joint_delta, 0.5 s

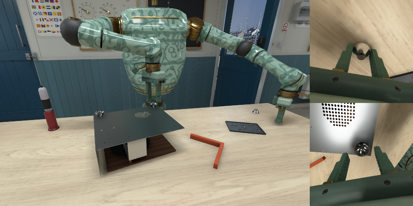R joints 88 24 -104 118 -134 94 -52, 351 -61 154, 1 1 -100, -86 -50 -1, 52. L joints 51 61 -67 57 103 -76 -133, 442 563 23, 0 0 -100, 54 -84 0, 35. Torso joints 354. Base. Camera 974 -166 364, -92 16 -35, 18 98 -1

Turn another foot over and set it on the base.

L503510501516503490510498 B500500500
